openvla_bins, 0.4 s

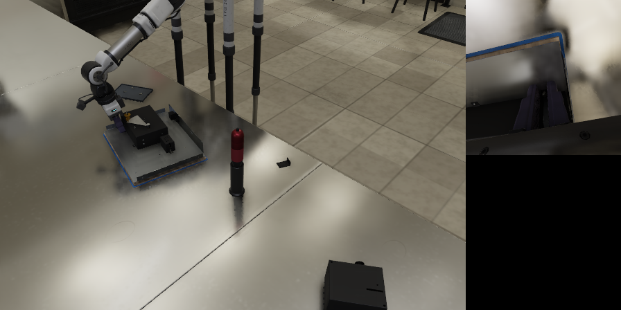R -396 -97 1401, 18 72 67, -50 -51 69, 12. Base. Camera 856, 0 -77 -64

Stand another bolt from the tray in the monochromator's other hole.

128 125 125 128 128 128 28 128 128 128
